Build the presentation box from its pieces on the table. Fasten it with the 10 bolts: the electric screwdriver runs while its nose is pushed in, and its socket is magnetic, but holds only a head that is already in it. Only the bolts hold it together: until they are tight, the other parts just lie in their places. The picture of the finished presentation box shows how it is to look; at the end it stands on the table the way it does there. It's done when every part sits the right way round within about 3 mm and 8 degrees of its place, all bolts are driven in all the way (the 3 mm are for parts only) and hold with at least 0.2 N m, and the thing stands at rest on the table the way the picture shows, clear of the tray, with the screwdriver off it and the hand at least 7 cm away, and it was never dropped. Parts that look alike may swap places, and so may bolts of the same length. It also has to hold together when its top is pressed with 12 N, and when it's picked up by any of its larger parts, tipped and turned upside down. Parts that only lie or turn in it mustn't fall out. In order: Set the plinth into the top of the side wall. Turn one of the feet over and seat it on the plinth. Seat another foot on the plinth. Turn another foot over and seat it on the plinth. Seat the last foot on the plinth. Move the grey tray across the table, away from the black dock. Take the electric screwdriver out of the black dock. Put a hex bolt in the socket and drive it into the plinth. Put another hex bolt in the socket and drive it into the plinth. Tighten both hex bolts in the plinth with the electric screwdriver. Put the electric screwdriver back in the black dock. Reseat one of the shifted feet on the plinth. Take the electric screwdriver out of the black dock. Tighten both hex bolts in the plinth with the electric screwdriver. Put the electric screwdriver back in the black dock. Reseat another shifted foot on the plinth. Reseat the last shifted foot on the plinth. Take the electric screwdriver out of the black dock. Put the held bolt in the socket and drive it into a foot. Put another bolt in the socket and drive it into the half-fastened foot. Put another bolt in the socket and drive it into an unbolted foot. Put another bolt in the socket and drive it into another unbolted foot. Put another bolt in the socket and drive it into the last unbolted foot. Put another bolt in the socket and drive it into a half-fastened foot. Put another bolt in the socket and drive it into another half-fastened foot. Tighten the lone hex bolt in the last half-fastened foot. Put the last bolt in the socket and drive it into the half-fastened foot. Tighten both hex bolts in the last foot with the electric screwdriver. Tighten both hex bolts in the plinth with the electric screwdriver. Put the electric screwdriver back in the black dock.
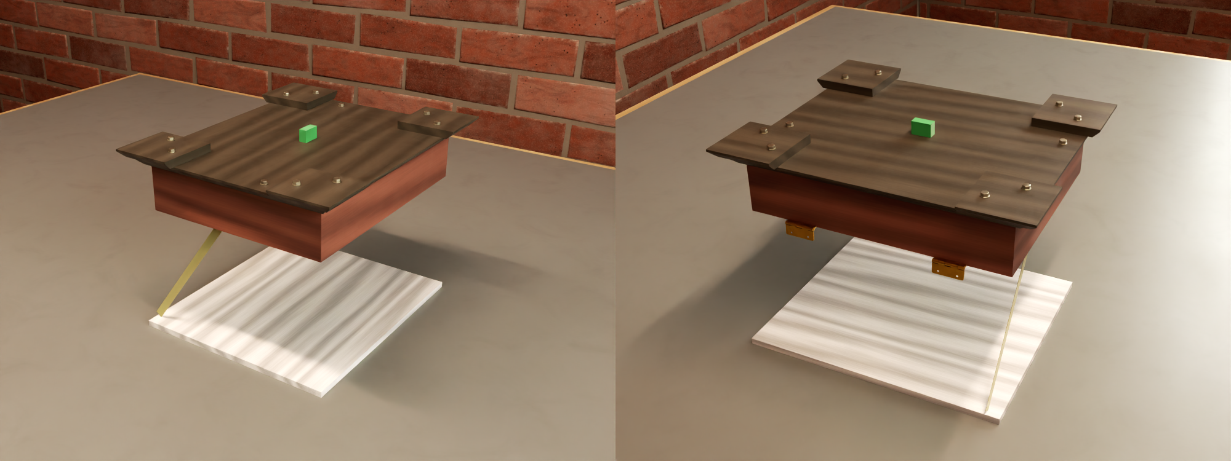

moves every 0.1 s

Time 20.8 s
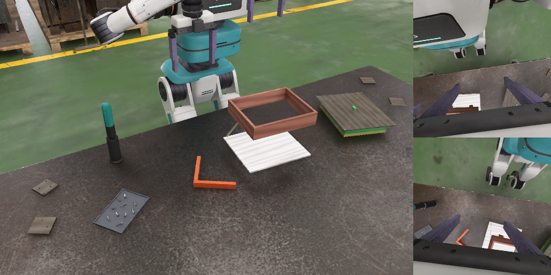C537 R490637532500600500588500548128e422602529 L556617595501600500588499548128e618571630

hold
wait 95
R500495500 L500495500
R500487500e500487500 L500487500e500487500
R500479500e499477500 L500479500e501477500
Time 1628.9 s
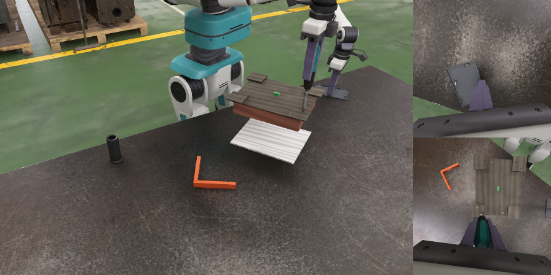C537 R575624489498600502557500582027e507573510 L633697593497600505449503414000e626617662

R500505500500497500500 L501506496495493497500
L500507498498497499500
R501504500500498501500 L500506499
R501504499500497500500 L500504500
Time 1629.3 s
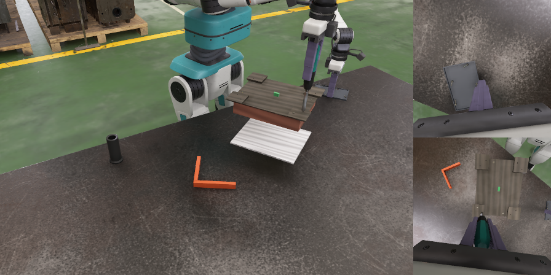C537 R575625489498600501555500584027e507573510 L633700592500600500455500411000e626618664

R500505499500497500500 L501502500500500500500
R500505499501498500500 L501501501
R501505499500498500500 L501500503
L501500504
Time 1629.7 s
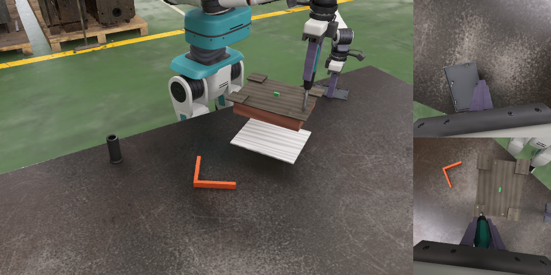C537 R575625489498600502552500586027e507573510 L633700592500600500455500411000e626618665

R500504499500499500500 L502500504
L503501504
L503500505
L502500505
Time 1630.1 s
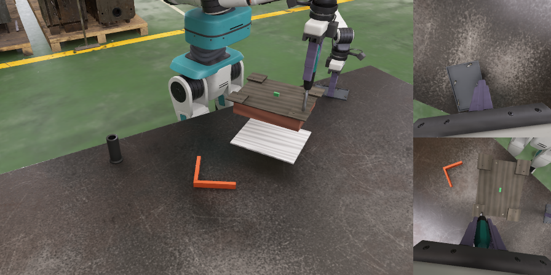C537 R575625489498600502551500586027e507573510 L634700594500600500455500411000e626617667

L502499504
L501496502
L500492500
L499491500501498503500
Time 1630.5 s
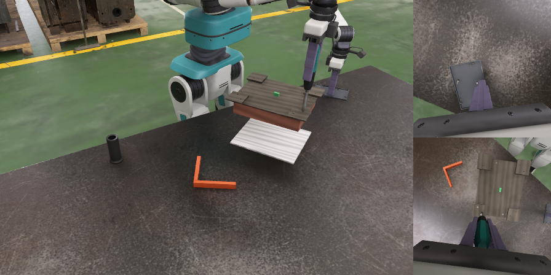C537 R575625489498600502551500586027e507573510 L635698595500600500455500411000e626617668

L497491502502495507514
L494493505503492511509
L491495507504490515500
L491497507506490517500
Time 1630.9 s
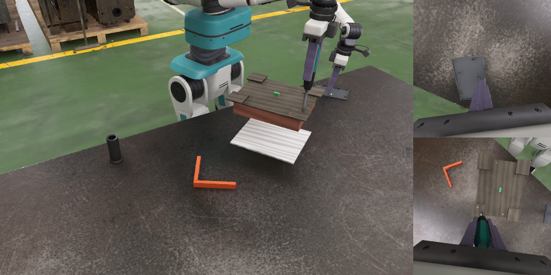C537 R575625489498600502551500586027e507573510 L632695598484599503465497406001e626616667

L492498506507490516500
L495498505505492512500
R500503500 L497499504503495508500
R500501500 L498500502502497504500
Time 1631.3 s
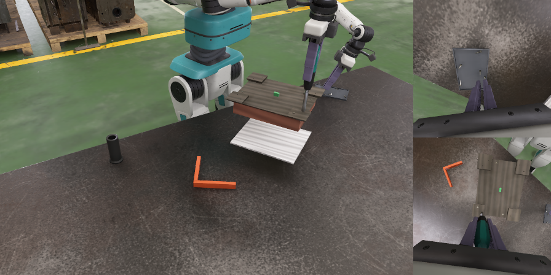C537 R575625489498600502551500586027e507573510 L630694600464593507477499403008e626617663

R500499500
hold
R500500500
hold
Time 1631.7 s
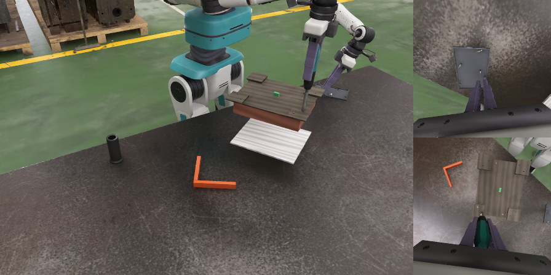C537 R575625489498600502551500586027e507573510 L630694600463593508478500402008e626617663

hold
hold
hold
hold
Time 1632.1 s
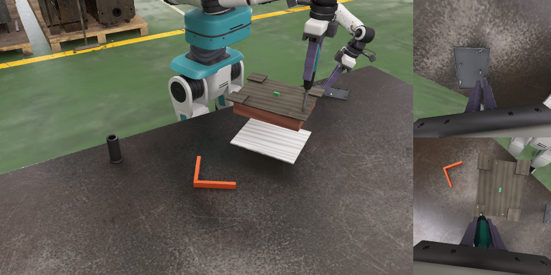C537 R575625489498600502551500586027e507573510 L630694600463593508478500402008e626617663

R500502500
R500506500
R500508499
R499507499
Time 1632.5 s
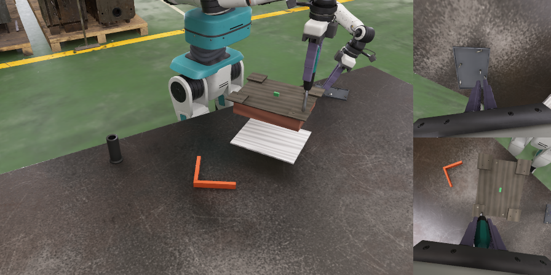C537 R575625489498600501551500586027e507574510 L630694600464593508478500402008e626617663

hold
R500506500
hold
hold
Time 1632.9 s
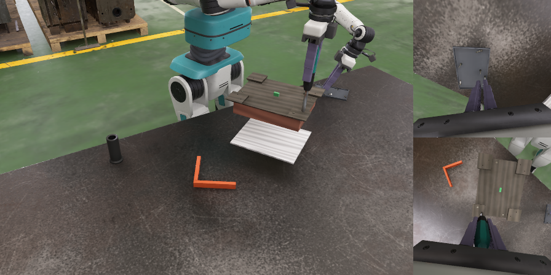C537 R575626489498600501551500586027e506574510 L630694600464593508478500402008e626617663

hold
hold
hold
hold
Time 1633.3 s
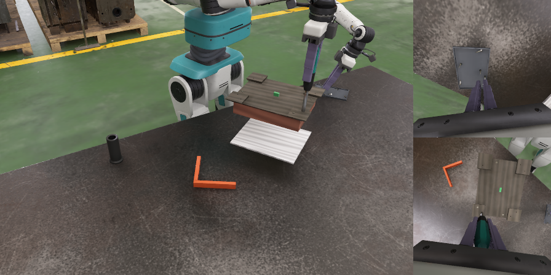C537 R575626489498600501551500586027e506574510 L630694600464593508478500402008e626617663

hold
R500505500
hold
hold
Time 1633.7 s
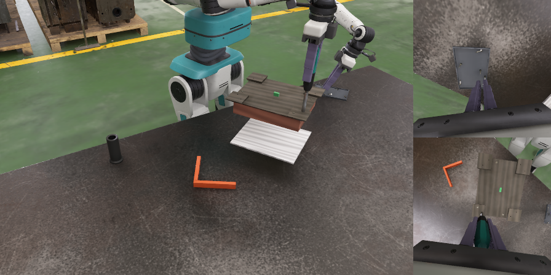C537 R575626489498600501551500586027e506574510 L630694600464593508478500402008e626617663

R500506500
hold
R500504500
R500501499
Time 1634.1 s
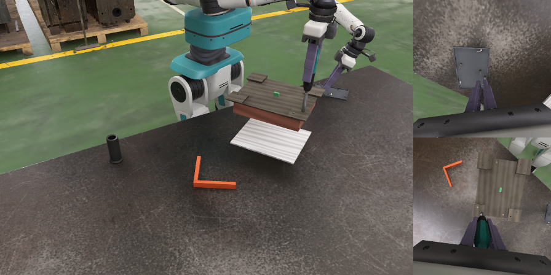C537 R575626489498600501551500586027e506574510 L630694600464593508478500402008e626617663

R500498499
R500498499
R500499499
hold
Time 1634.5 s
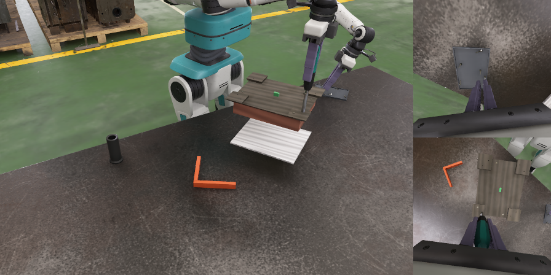C537 R575625489498600502551499586027e507573510 L630694600463593508478500402008e626617663

hold
hold
hold
hold
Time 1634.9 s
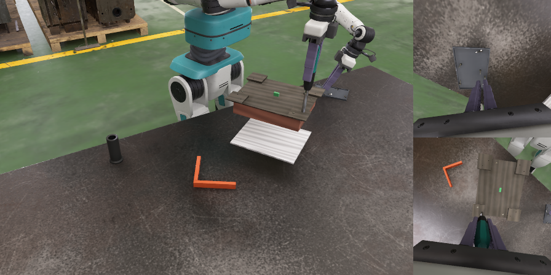C537 R575625489498600502551499586027e507573510 L630694600464593508478500402008e626617663

R500498500499513500500
R500498501499534500500
R500498501499546500500
R500498500500549500500
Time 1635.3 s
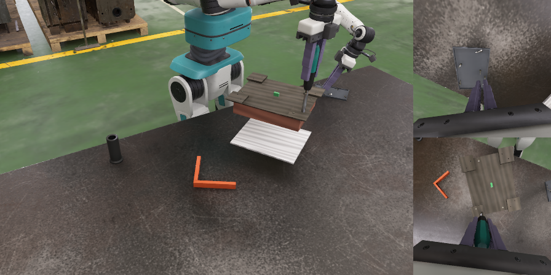C537 R576625489499600502582500557027e506574510 L630694600463593508478500402008e626617663

R500498500500550500500e498496500
R501498500500550500500
R501498500499550500500
R501498500499550500500
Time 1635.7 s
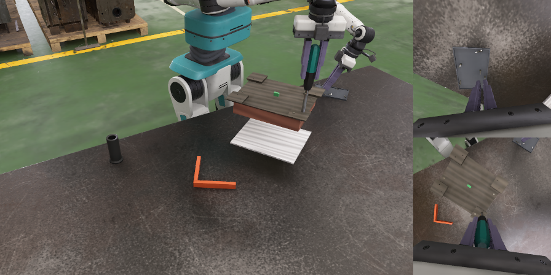C537 R576625489500600503599500484027e505573510 L630694600464593508478500402008e626618663

R500498500500550500500
R500498500500550500500
R501498500499550500500
R501498500499550500500
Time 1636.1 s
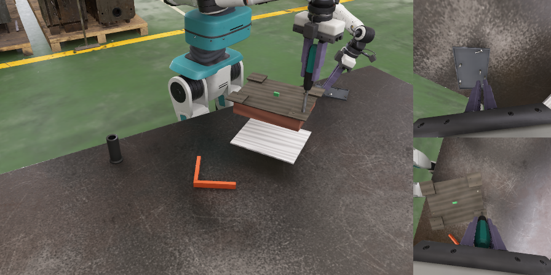C537 R576625489502600501560500420027e504573509 L630694600464593508478500402008e626618663

R501498499500550500500
R501498499500550499500
R501498499499550499500
R500498499499550500500
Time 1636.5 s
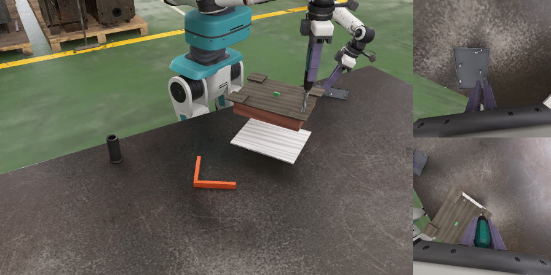C537 R576625488502600500488500401027e504572509 L630694600464593508478500402008e626618663

R500498499499550500500
R500498500499550500500
R499498500499550500500
R499498499499549499500
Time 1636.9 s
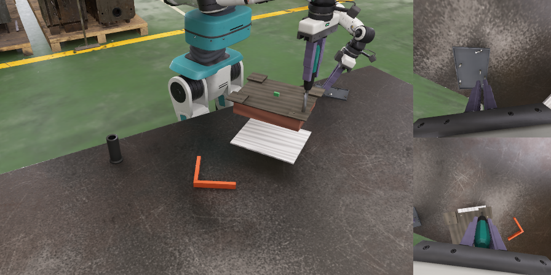C537 R576625488501600498422500437027e504572509 L630694600463593508478500402008e626618663

R499499499499536500500
R500500499499516500500
R500501500499504500500
R500502500
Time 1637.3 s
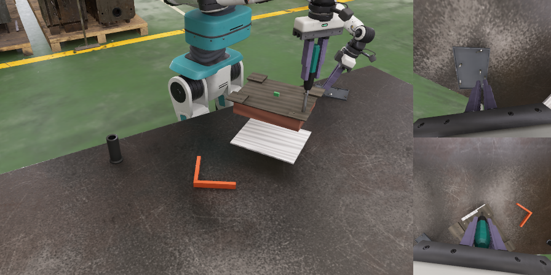C537 R576625488501600497406500466027e504572509 L630694600464593508478500402008e626618663

hold
hold
hold
hold
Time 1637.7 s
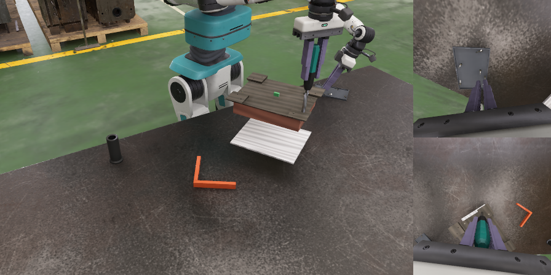C537 R576625488501600497406500466027e504572509 L630694600464593508478500402008e626618663

hold
hold
hold
R500502499
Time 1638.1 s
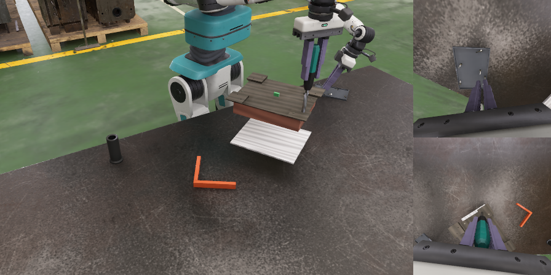C537 R576625488501600497406500466027e504572509 L630694600464593508478500402008e626618663

hold
R500503499500502500500
R500503499500519500500
R500503499499539500500
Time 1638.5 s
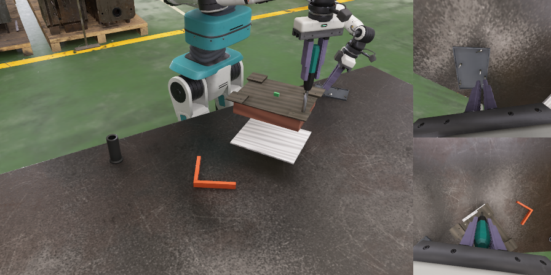C537 R575625488500600498403500478027e505572509 L630694600464593508478500402008e626618663

R500503500499547500500
R500502499499548500500
R499502499500545500500
R499503499500542500500
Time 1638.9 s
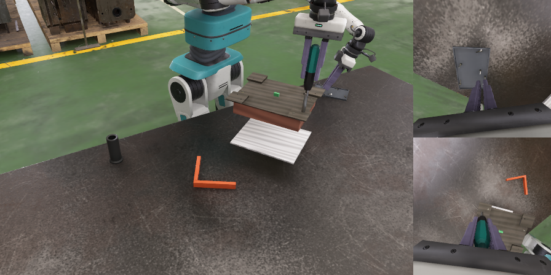C537 R575625488498600498411500546027e506572510 L630694600464593508478500402008e626618663

R499503499499538500500
R499502500499533500500e499497499
R499502500500527500500
R499502499500522500500
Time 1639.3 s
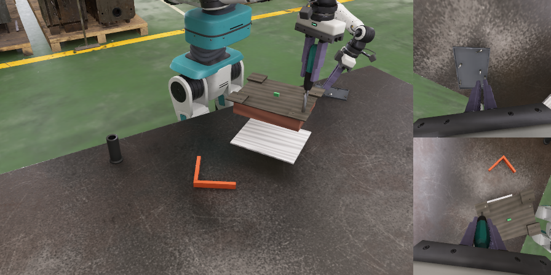C537 R575625489498600499445500583027e506571510 L630694600463593508478500402008e626617663

R500502499500515500500
R500502500499509500500
R500500500499505500500
R501497498
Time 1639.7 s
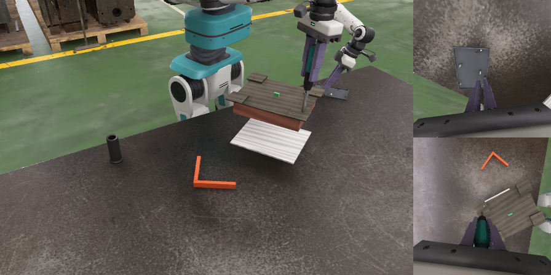C537 R575625489498600499459500591027e506571510 L630694600463593508478500402008e626617663

hold
hold
hold
R500498499499500500500
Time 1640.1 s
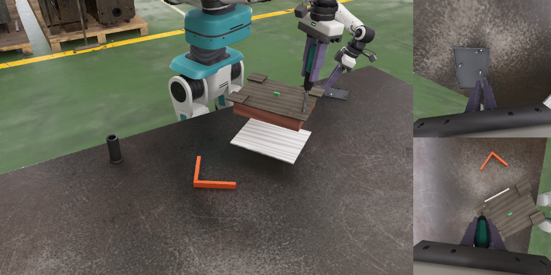C537 R575625489497600499459499591027e507571511 L630694600464593508478500402008e626617663

R500499499
R500500500
R500501500
R500502500499502500500
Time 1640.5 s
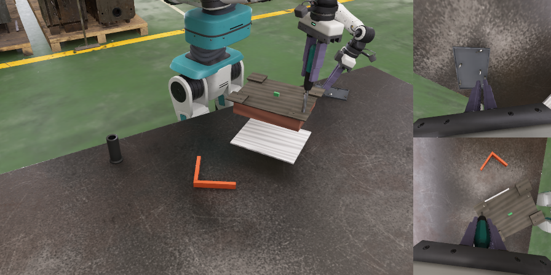C537 R575625489497600499459500591027e507571511 L630694600464593508478500402008e626617663

R500502500499514500500
R500502500500526500500
R500502500500526500500
R500502500500519500500
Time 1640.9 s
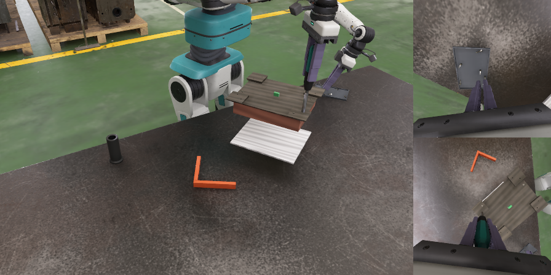C537 R575625489497600500488500599027e507571511 L630694600464593508478500402008e626617663

R500500500499510500500
R500498500
hold
hold
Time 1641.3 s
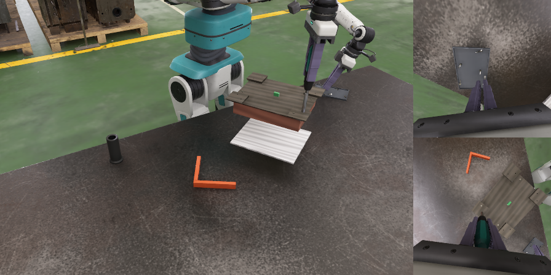C537 R575625489497600500496500600027e507571511 L630694600463593508478500402008e626617663

hold
hold
hold
hold
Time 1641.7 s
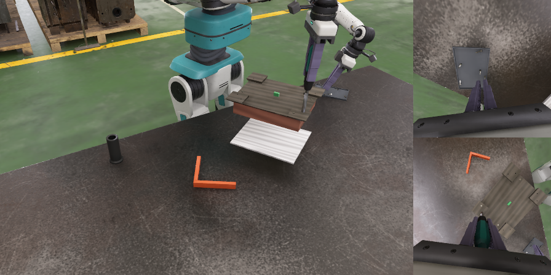C537 R575625489497600500496500600027e507571511 L630694600463593508478500402008e626617663

hold
hold
hold
hold
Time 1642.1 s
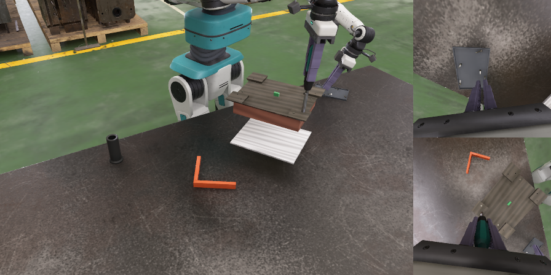C537 R575625489497600500496500600027e507571511 L630694600463593508478500402008e626617663

hold
R500499500
R500500500
R500501500
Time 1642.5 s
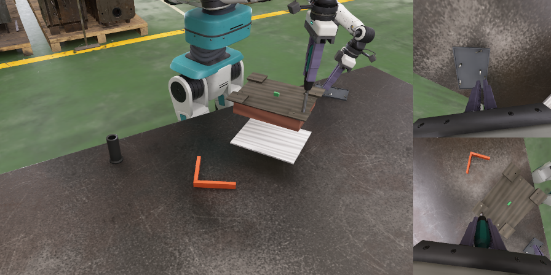C537 R575625489497600500496500600027e507571511 L630694600464593508478500402008e626617663

R500502499
hold
hold
hold
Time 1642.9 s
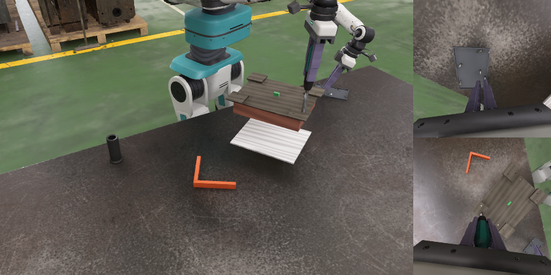C537 R575625489497600500496500600027e507571511 L630694600464593508478500402008e626617663

hold
hold
hold
hold
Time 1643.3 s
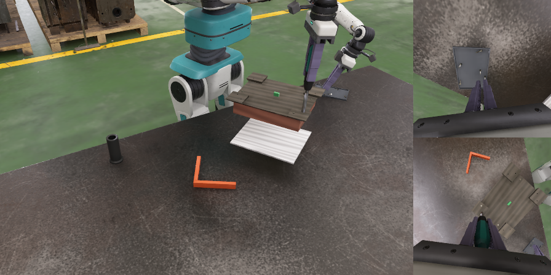C537 R575625489497600500496500600027e507571511 L630694600464593508478500402008e626617663

hold
R500503500
hold
R500503499500500500500
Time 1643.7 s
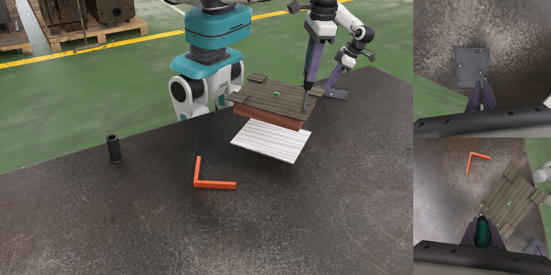C537 R575625489497600499496500600027e506571510 L630694600464593508478500402008e626617663

hold
hold
R500503500
hold
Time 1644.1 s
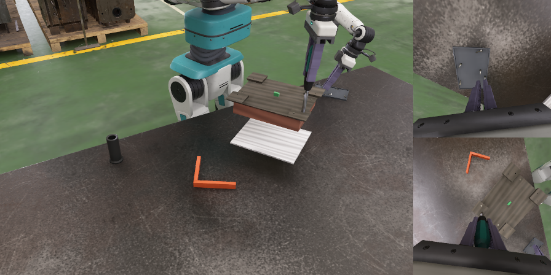C537 R575625489497600500496500600027e506571510 L630694600464593508478500402008e626617663

hold
hold
R500503500500490500500
R500503500500470500500
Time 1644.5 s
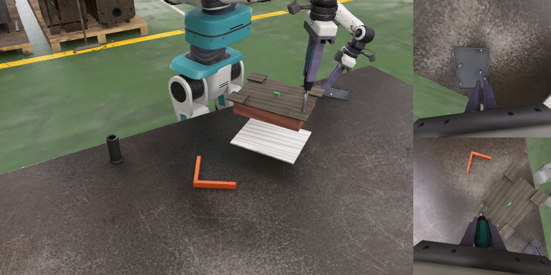C537 R575625489497600500490500600027e506571510 L630694600464593508478500402008e626617663

R500503499500455500500
R500503499500450500500
R501503499500449500500
R501503500500449501500
